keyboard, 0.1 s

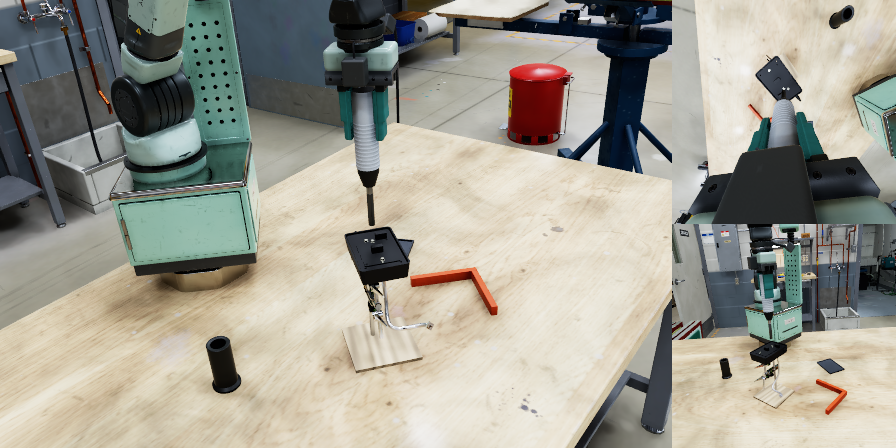R 15 333 869, 0 100 0, -96 0 28, 35. Camera 727, -4 49 87, 100 9 0

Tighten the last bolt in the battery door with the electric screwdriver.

> d1 f1 s7 x35
